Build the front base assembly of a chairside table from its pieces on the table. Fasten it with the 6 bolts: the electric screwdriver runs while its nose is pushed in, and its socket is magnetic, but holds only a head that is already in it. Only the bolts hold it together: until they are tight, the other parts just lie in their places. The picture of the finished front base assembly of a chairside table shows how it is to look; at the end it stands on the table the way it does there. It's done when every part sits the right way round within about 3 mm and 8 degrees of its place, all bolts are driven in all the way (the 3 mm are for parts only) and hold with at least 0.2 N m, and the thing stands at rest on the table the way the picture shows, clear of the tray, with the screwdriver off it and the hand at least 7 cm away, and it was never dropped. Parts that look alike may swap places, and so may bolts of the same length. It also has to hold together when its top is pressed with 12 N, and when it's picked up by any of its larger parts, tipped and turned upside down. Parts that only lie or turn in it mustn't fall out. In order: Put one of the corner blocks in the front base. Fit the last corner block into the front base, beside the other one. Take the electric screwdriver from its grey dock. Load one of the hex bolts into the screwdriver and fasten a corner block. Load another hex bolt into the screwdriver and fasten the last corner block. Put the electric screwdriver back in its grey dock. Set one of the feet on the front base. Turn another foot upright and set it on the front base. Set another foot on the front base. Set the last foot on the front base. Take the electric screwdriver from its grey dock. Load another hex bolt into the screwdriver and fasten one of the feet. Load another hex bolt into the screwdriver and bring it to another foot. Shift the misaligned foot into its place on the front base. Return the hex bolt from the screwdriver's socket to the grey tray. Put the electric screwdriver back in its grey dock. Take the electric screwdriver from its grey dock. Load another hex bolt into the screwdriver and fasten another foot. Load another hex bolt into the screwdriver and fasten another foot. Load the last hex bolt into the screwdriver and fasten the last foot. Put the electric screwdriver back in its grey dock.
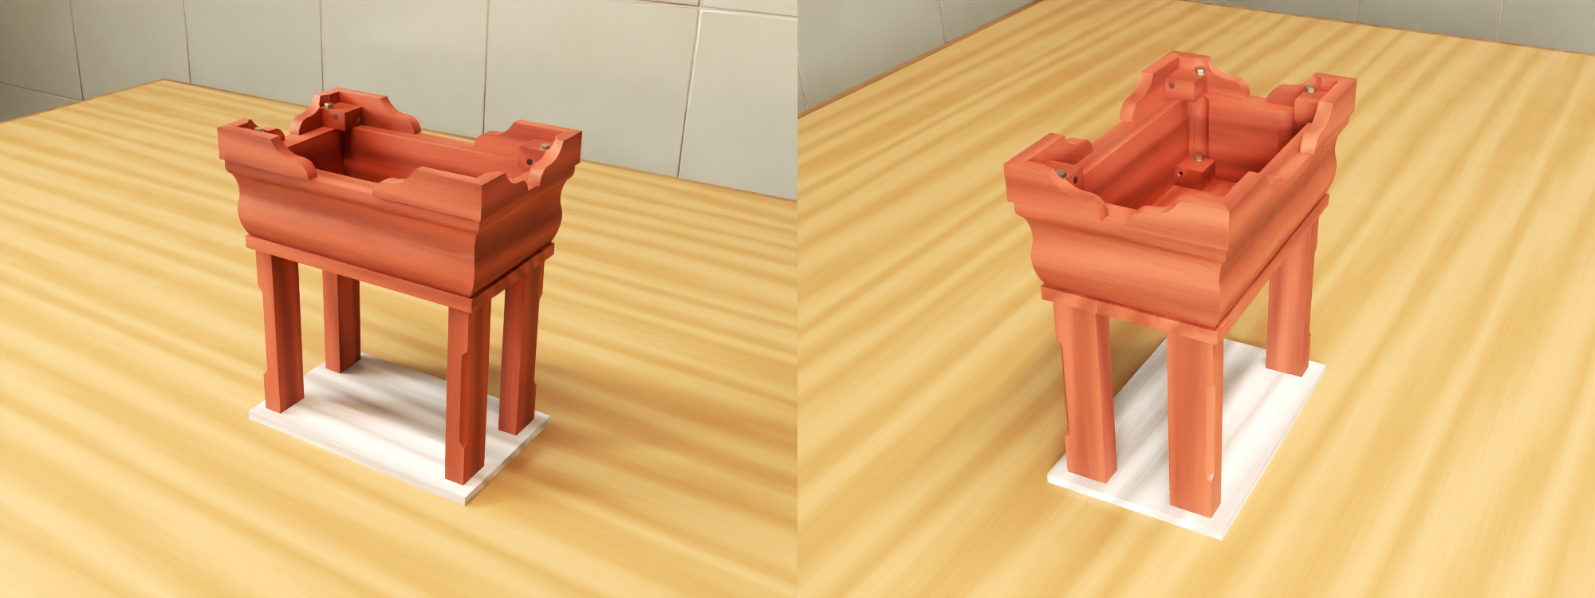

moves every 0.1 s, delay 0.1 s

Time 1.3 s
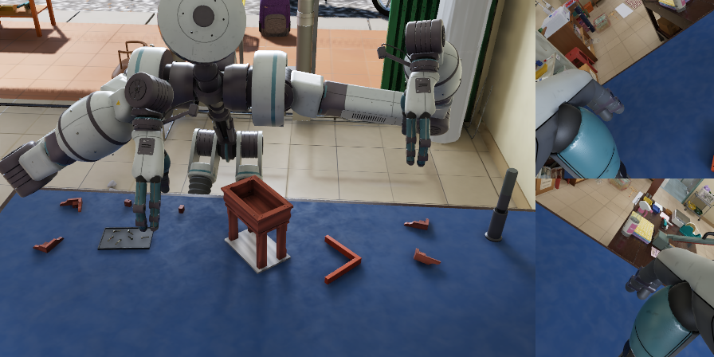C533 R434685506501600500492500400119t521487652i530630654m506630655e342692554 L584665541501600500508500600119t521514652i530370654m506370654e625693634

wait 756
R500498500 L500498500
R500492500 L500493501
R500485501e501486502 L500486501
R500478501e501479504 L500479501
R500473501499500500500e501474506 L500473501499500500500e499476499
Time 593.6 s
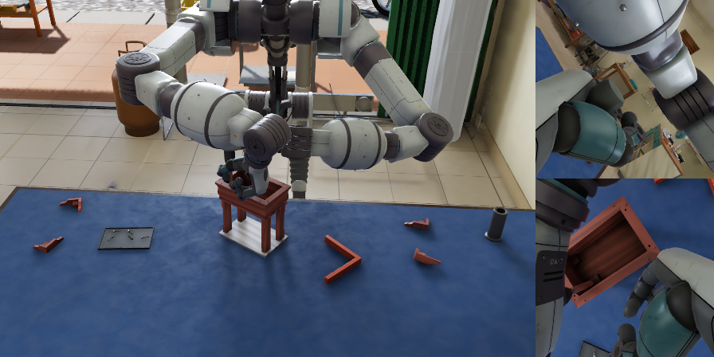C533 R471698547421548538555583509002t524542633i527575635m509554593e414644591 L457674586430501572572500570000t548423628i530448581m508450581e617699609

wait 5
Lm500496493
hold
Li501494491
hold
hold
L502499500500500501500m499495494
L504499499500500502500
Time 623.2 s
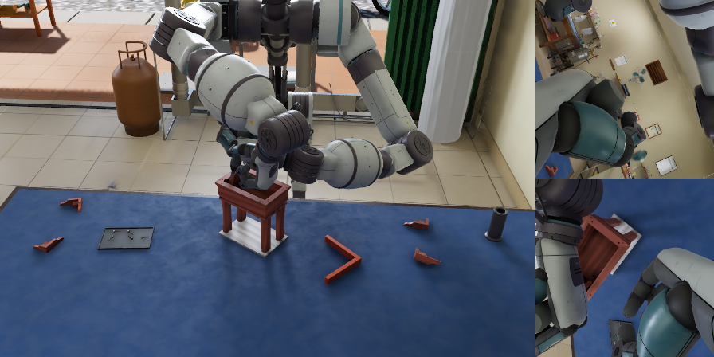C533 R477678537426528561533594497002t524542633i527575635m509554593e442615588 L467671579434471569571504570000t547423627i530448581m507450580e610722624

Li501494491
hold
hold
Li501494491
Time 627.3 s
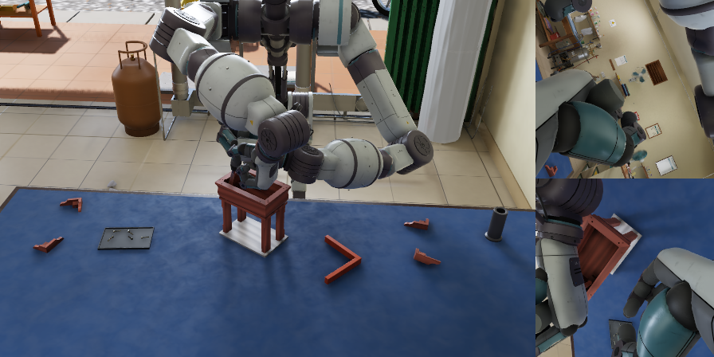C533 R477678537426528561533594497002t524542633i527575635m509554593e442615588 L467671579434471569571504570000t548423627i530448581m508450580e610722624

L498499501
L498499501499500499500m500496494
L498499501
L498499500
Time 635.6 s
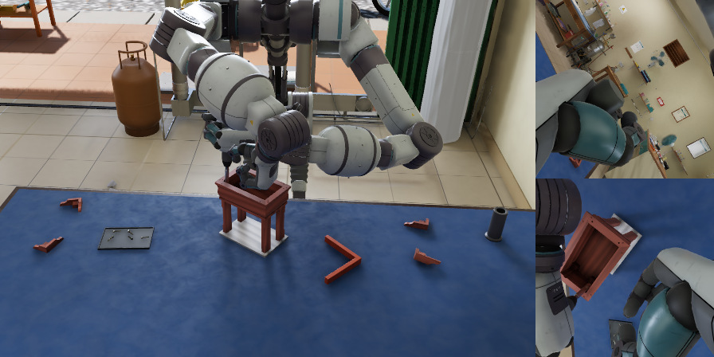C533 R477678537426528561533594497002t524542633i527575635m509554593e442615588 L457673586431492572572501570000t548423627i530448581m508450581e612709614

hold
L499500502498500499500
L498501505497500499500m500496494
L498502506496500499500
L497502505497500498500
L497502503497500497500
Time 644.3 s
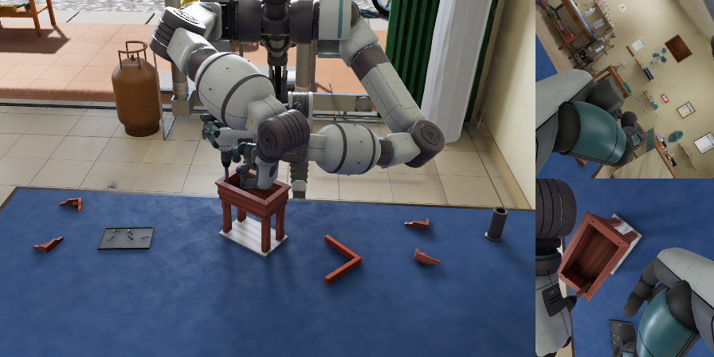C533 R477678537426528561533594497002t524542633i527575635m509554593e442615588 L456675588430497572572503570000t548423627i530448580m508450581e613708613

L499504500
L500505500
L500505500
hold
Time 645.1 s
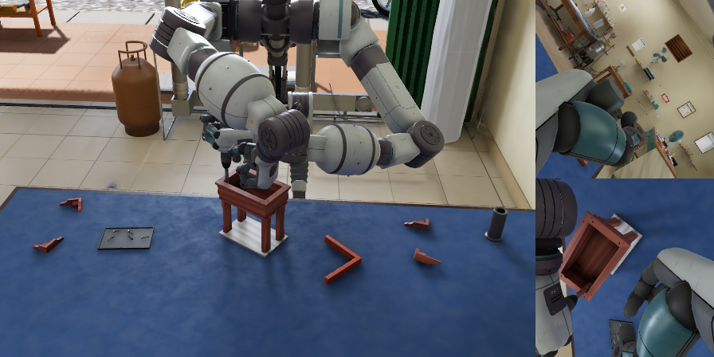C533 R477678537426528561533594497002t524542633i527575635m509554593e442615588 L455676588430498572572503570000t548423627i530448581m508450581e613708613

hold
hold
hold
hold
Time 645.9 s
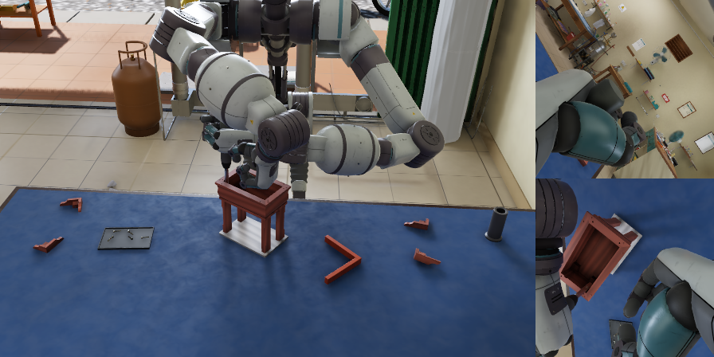C533 R477678537426528561533594497002t524542633i527575635m509554593e442615588 L455676588430498572572503570000t548423627i530448581m508450581e613708613

hold
hold
Li501494491
hold
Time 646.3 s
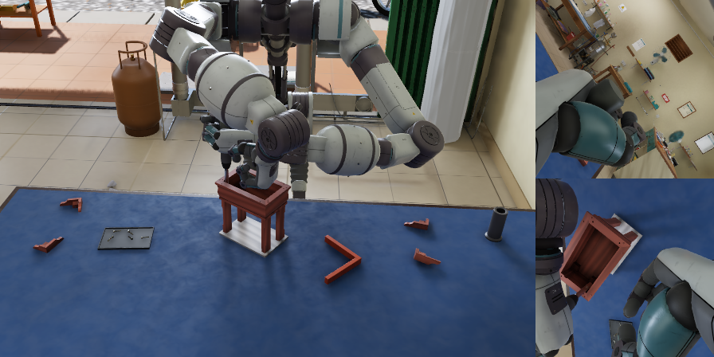C533 R477678537426528561533594497002t524542633i527575635m509554593e442615588 L455677588430498572572503570000t548423627i530448581m508450581e613708613

hold
hold
L500504500
hold
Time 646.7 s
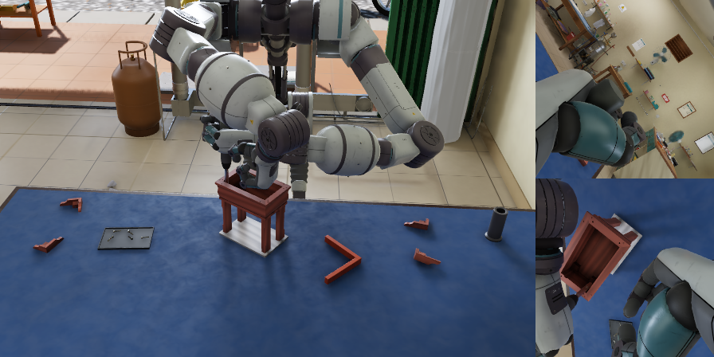C533 R477678537426528561533594497002t524542633i527575635m509554593e442615588 L455677588430498572572503570000t548423627i530448581m508450581e613708613

hold
hold
hold
hold
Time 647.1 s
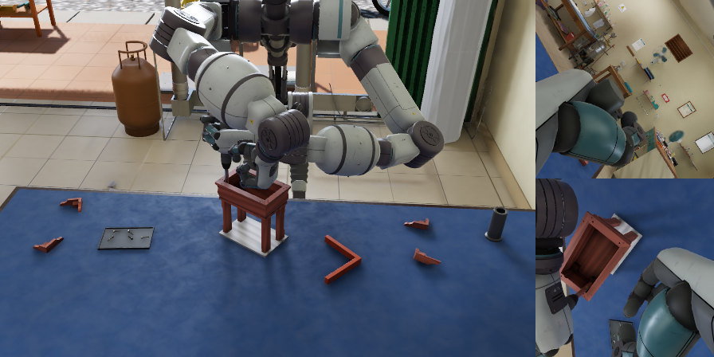C533 R477678537426528561533594497002t524542633i527575635m509554593e442615588 L455677588430498572572503570000t548423627i530448581m508450581e613708614

L500504499
hold
hold
hold
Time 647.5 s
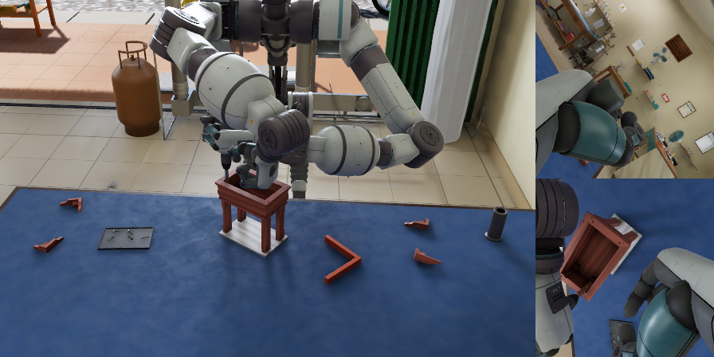C533 R477678537426528561533594497002t524542633i527575635m509554593e442615588 L455677588430498572572503570000t548423627i530448581m508450581e613709614

hold
hold
hold
L500504499
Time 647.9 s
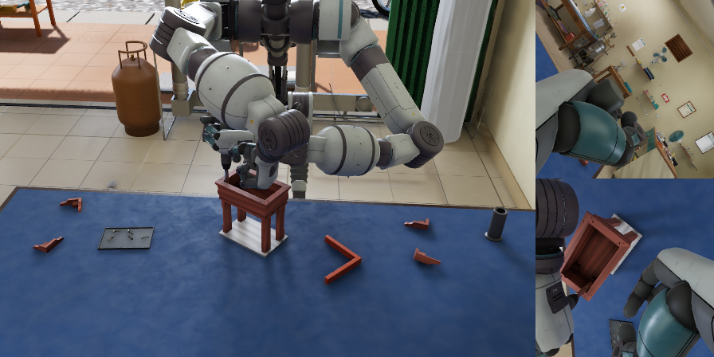C533 R477678537426528561533594497002t524542633i527575635m509554593e442615588 L455677588430498572572503570000t548423627i530448581m508450581e613709614

hold
hold
hold
L500504500
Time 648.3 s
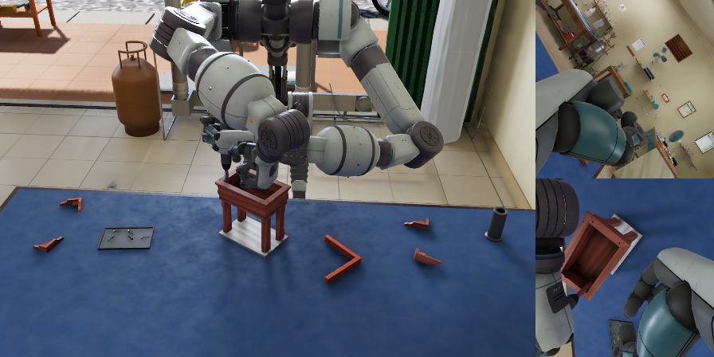C533 R477678537426528561533594497002t524542633i527575635m509554593e442615588 L455677588430498572572503570000t548423627i530448581m508450581e613709614

hold
hold
L499504499
hold
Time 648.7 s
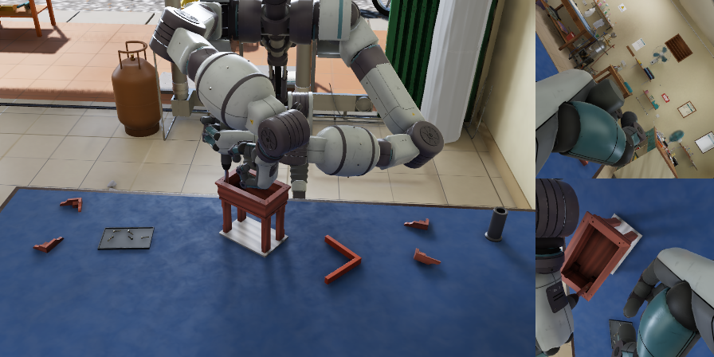C533 R477678537426528561533594497002t524542633i527575635m509554593e442615588 L455678588430498572572503570000t548423627i530448581m508450581e613709614

hold
L501504499
hold
hold
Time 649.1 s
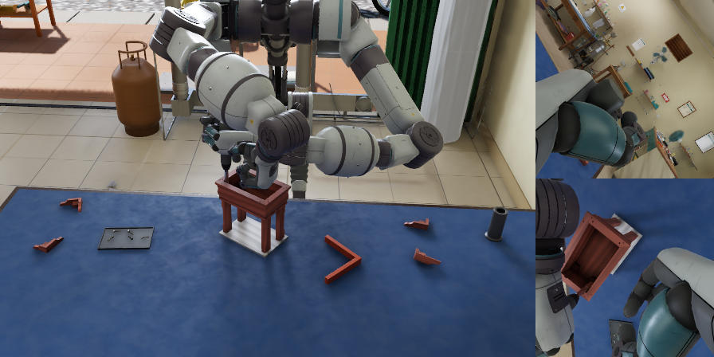C533 R477678537426528561533594497002t524542633i527575635m509554593e442615588 L455678588430498572572503570000t548423627i530448581m508450581e613709614

L500504499
hold
Lt499497498m500498494
Lt498496498
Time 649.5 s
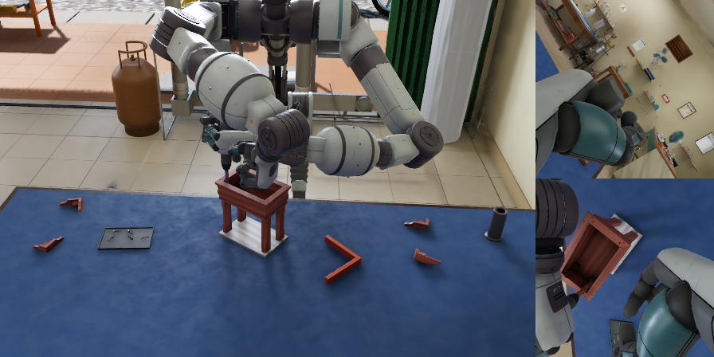C533 R477677537426528561533594496002t524542633i527575635m509554593e442615588 L455678589430497571571503570000t548423627i530447581m508448581e613709614

Lm499499494
Lt498495498i501496490
Lt498495497
Lm500499494
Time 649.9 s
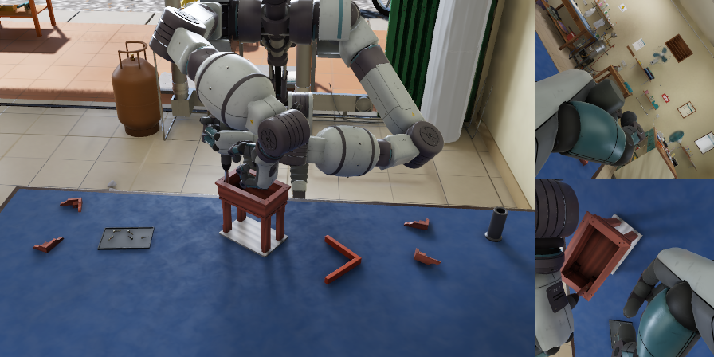C533 R477678537426528561533594496002t524542633i527575635m509554593e442615588 L455678589430497572572503570000t547422628i530447581m507449581e613709614

Lt497494496
hold
Lt497493496
Lt497493495
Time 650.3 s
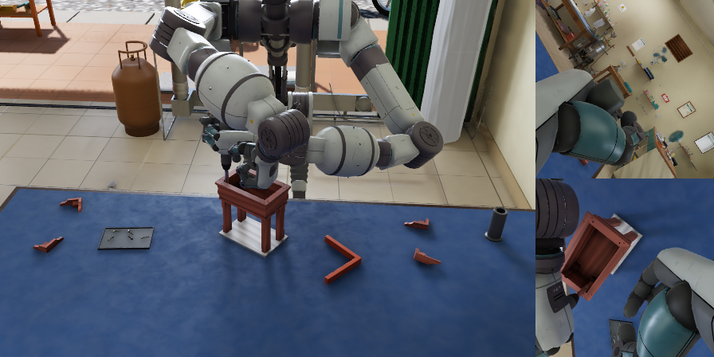C533 R477678537426528561533594497002t524542633i527575635m509554593e442615588 L455678589430497572572503570000t547422628i530447581m507449580e613709614

hold
L504502496503500503500
L511496489506500507500t497492494
L517491484508500510500i500496490
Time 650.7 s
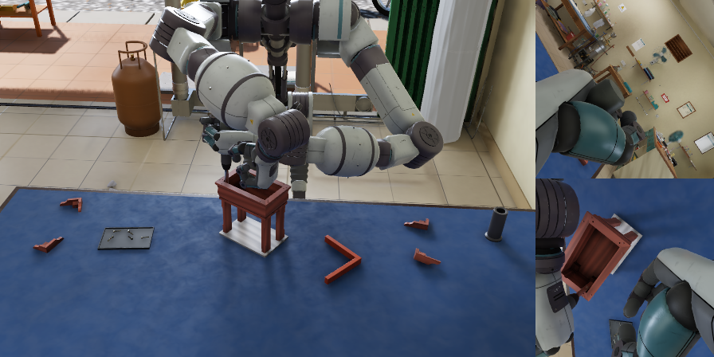C533 R477678537426528561533594496002t524542633i527575635m509554593e442615588 L456677588430495572571503570000t547422627i530447581m507449580e612712616

L519492482509500512500
L519494484509501512500t496492494m500499494e490528521
L519496485509501512500
L519497486509500511500t497491494
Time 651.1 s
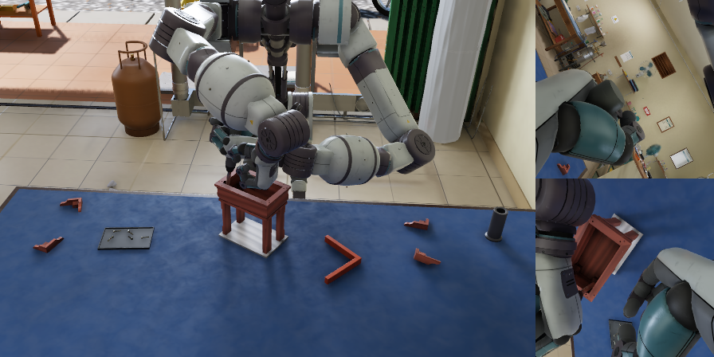C533 R477678537426528561533594497002t524542633i527575635m509554593e441615588 L463673581433476570571506570000t546421627i529447580m507450580e609723624

L518499486509500511500i501496489m501499495e483528524
L516500487507500509500m501499496e481526522
L510500492504500505500t497491493
L504498497i502496489
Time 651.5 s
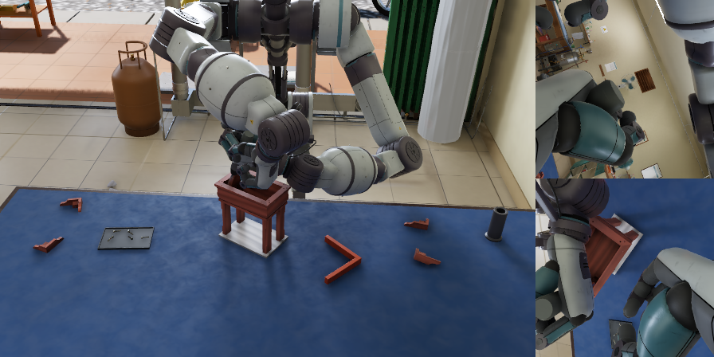C533 R477678537426528561533594497002t524542633i527575635m509554593e442615588 L470672576437459566570508571000t547421627i530448580m508450580e602732632

L502495500t497490493
L502493499t497490493m500499496
L503489499e500498497
L503489498
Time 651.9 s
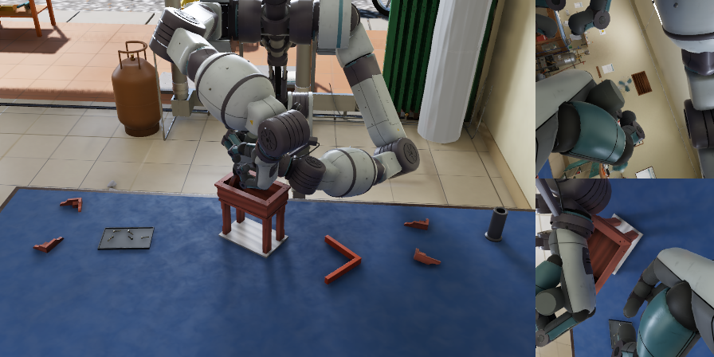C533 R477678537426528561533594497002t524542633i527575635m509554593e442615588 L471670575437459566570508571000t547421627i530448580m508450580e603732632

L502493499t496489492
Lm500499497
hold
Li501496489
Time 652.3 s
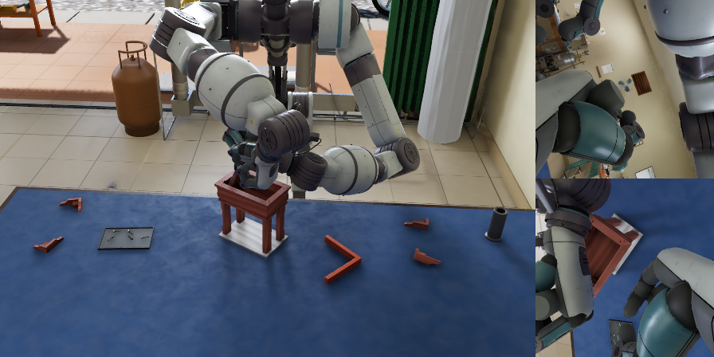C533 R477678537426528561533594497002t524542633i527575635m509554593e442615588 L472667574437459566570507571000t547421626i530448580m507450580e603731631

hold
Lt496488492
hold
Lt496488491
hold
hold
hold
Lt496488490m500499497
hold
Lt496487490
hold
Li501496488
Lm501499498
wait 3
Lt496487490
Li502496488m500499497
hold
hold
Lt496486490
Li501496488
Lm500499497
hold
hold
Lt495486489
Lm499500497
hold
Lt495486488
hold
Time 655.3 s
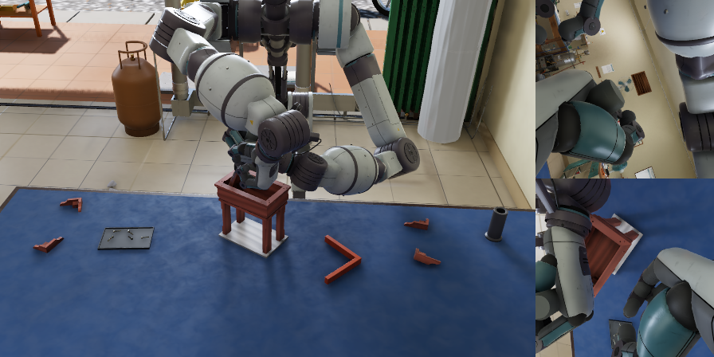C533 R477678537426528561533594497002t524542633i527575635m509554593e442615588 L472667574437459566570507571000t547420626i530448580m507450580e603731631

Lm500499498
Lt496486489
Lm501499498
Li501496487
hold
Lt496485489
hold
Lt496485488
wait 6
Lm500499497
Lt497485487
hold
Li502497487
hold
hold
hold
Lt496485488
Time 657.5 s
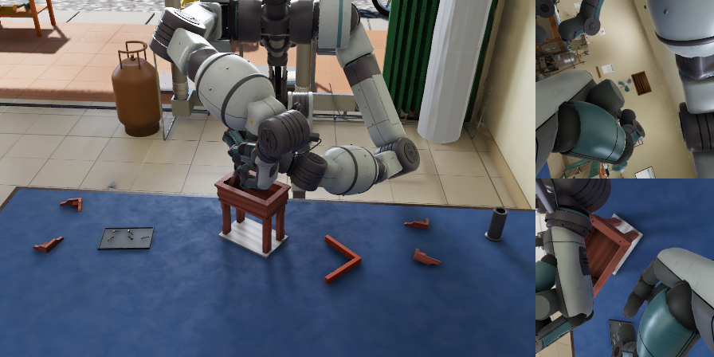C533 R477678537426528561533594497002t524542633i527575635m509554593e442615588 L472667574437459566570507571000t547420626i530448580m508450580e603731631

Li501496487
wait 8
Li501496487
Lt496485489
hold
hold
hold
Li500496487
Lt497485488
hold
hold
hold
Li501497486
Lt497485487
hold
hold
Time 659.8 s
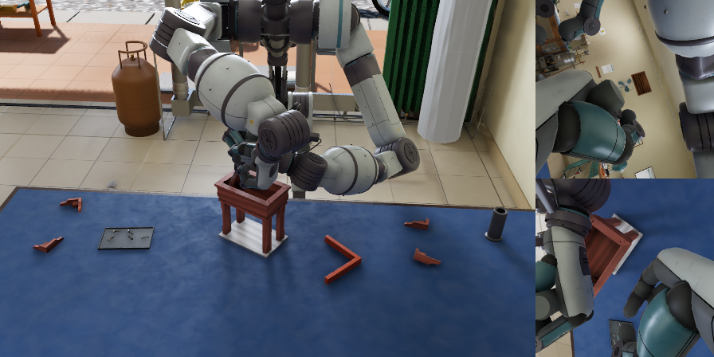C533 R477678537426528561533594497002t524542633i527575635m509554593e442615588 L472667574437459566570507571000t547420626i530448580m507450580e603731631

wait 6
Lt496485488
hold
hold
Li501497487
hold
hold
hold
hold
hold
Lm499500498
Lt497485489
hold
Li502497486
Lm500499497
Lt496485488m501499497
hold
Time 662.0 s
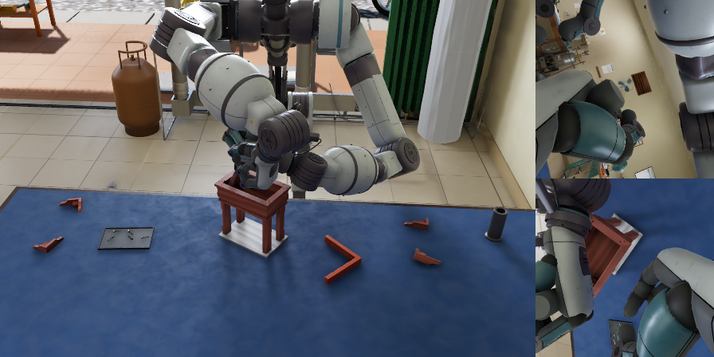C533 R477678537426528561533594497002t524542633i527575635m509554593e442615588 L472667574437459566570507571000t548420626i530448580m508450580e603731631

Lt496485487
Li501496487
hold
hold
hold
Li501496487
Lm500499498
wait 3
Li500496487
hold
Lt496486489
hold
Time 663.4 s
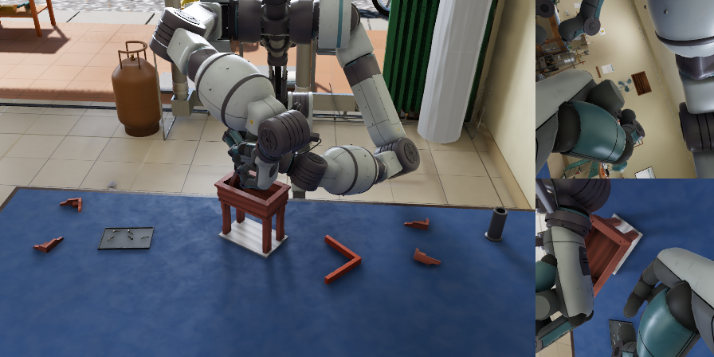C533 R477678537426528561533594497002t524542633i527575635m509554593e442615588 L472667574437459566570507571000t547420626i530448580m508450580e603731631

hold
hold
Li501496487
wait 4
Lt497486489
Lm500498497
Li501496487
hold
hold
hold
R495502502499501501500
R484506506496504503500 Li502496487
R470510510492508505500 Lm500499498
R459512514488511508500e454484511
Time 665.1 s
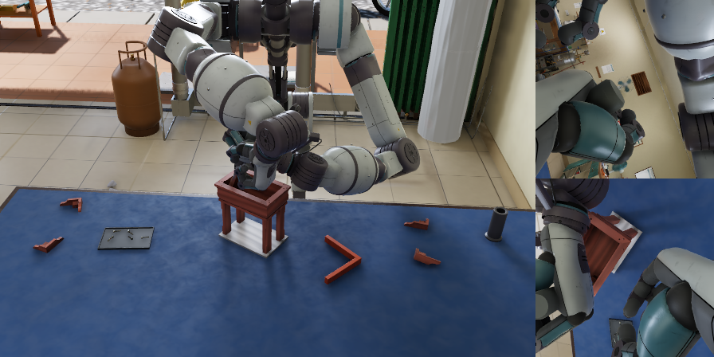C533 R474679539427528563530595492002t524542633i527575635m509554593e434614589 L472668574437459566570507571000t548420626i530448580m508450580e603731631

R453513516484515510500 Le498501500
R451514515481518511500e449478519
R451521516480520510500 Li501496487m500499497e501507498
R455508513478520510500e453474525
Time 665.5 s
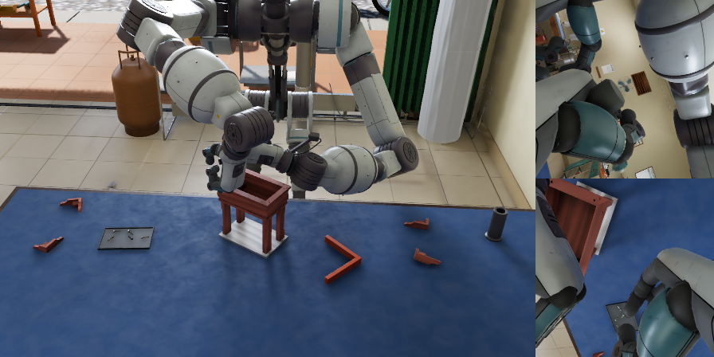C533 R455687546437533571511594467002t524542633i527575635m509554593e414606597 L472668575437458566570507571000t548420626i530448580m508450580e602731632

R457515516477521510500
R459510515477521509500
R459512515477521507500
R460514515477521506500e451497530
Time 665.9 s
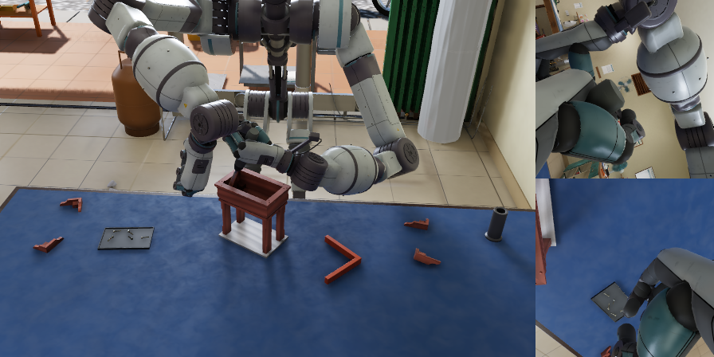C533 R438692551454548574485578440002t524542633i527575635m509554593e395600607 L472667574437459566570507571000t548420626i530448580m508450580e602732632

R462514514476522506500e451504531 L501494499
R464517515476522505500e449516532 L505482495t496487489
R466521515477521504500 L505469493495501498500
R468524514477521503500e455522533 L500455495484502493500i500496487
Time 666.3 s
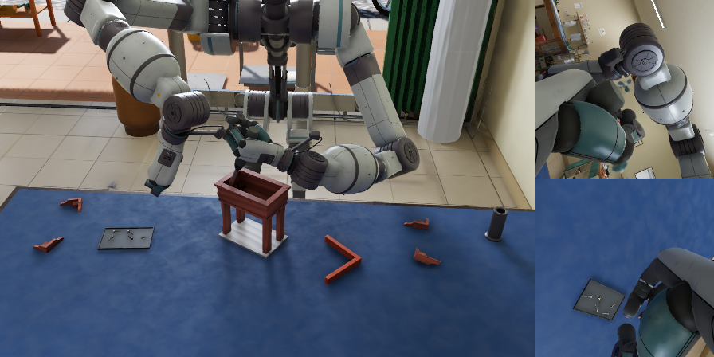C533 R424699557472569566458553427002t524542633i527575635m509554593e375604621 L473663573437459566570507571000t548420626i530448580m508450580e604729628

R471528513476522502500e457528532 L488456501474503490500e503451450
R473534512476522501500 L475471507470504489500
R475536511476521499500e465531530 L468490510468506489500
R476541513476521498500e466540531 L471511510467507490500i501496487e479472466
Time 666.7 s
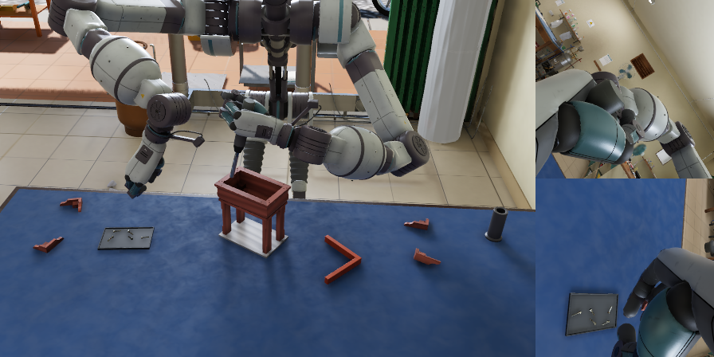C533 R413711561488588546434528430002t524542633i527575635m509554593e360616633 L467650575438492578575522562000t547420625i530448580m507450580e600711609

R476540512476521497500 L479519506467508492500t497487490
R477544513477521497500 L485528505467510492500
R478541511477520496500 L489523504467513494500
R480545513480517496500e483527526 L491529505468515494500e479478479
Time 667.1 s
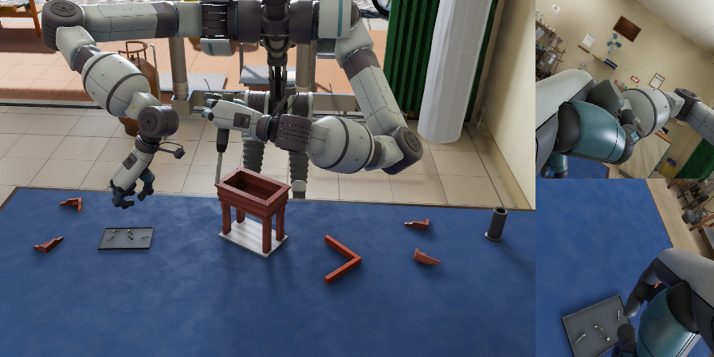C533 R404728565501599517416510446002t524542633i527575635m509554593e349630646 L459661578449534579585537538000t547420626i530448580m507450580e591704600

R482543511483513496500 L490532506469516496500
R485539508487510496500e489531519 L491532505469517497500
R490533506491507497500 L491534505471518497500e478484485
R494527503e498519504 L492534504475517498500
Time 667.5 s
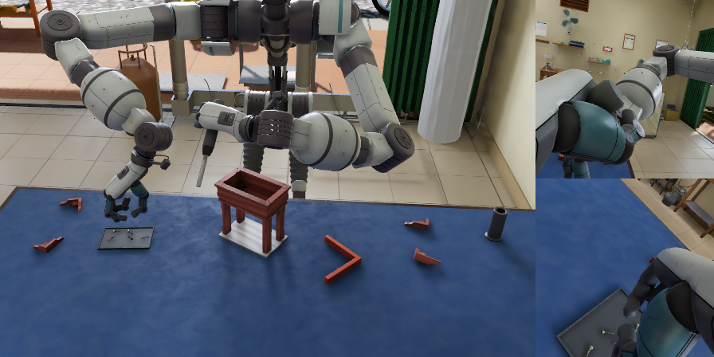C533 R397745568507600495408505461002t524542633i527575635m509554593e344641654 L456676579468567567591542501000t548420626i530448580m507450580e582699593

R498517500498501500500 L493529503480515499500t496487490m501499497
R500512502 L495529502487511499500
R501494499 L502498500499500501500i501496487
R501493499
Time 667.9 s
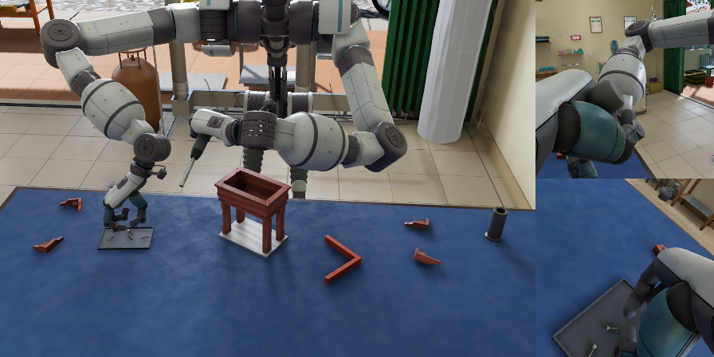C533 R396751568508599492407504462002t524542633i527575635m509554593e344643654 L455682580476576560590540485000t547420626i530448580m508450580e579698592

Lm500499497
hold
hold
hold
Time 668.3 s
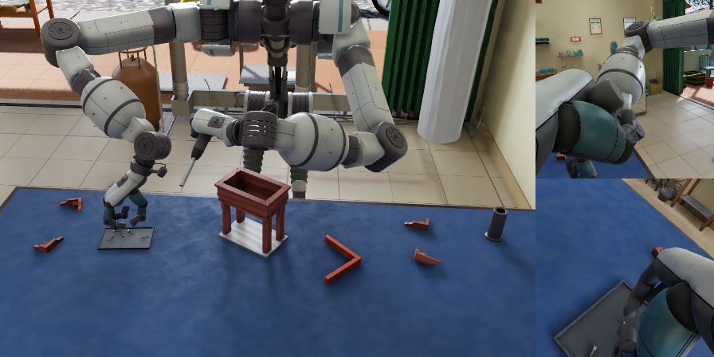C533 R396750568508599492407504462002t524542633i527575635m509554593e344643654 L455683580476576560590541484000t547420626i530448580m508450580e579698592

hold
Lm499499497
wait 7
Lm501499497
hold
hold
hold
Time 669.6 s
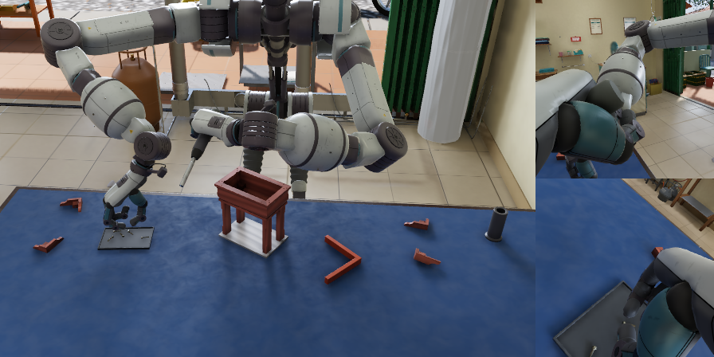C533 R396750568508599492407504462002t524542633i527575635m509554593e344643654 L455683580476576560590541484000t547420626i530448580m507450580e579698592

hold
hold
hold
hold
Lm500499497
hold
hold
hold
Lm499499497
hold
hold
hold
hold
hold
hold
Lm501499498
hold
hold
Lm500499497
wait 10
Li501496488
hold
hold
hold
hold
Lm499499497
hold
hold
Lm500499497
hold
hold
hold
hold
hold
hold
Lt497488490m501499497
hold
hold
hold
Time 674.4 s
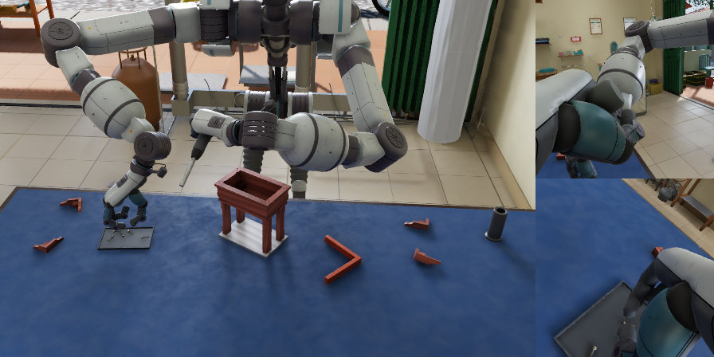C533 R396750568508599492407504462002t524542633i527575635m509554593e344643654 L455683580476576560590541484000t547420625i530448580m508450580e579698592

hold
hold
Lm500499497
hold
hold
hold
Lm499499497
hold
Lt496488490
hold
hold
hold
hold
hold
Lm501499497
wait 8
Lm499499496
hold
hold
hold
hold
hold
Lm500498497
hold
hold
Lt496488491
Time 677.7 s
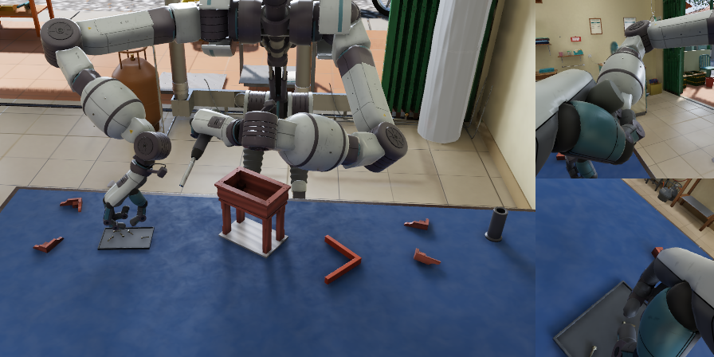C533 R396750568508599492407504462002t524542633i527575635m509554593e344643654 L455683580476576560590541484000t547420626i530448580m508450580e579698592

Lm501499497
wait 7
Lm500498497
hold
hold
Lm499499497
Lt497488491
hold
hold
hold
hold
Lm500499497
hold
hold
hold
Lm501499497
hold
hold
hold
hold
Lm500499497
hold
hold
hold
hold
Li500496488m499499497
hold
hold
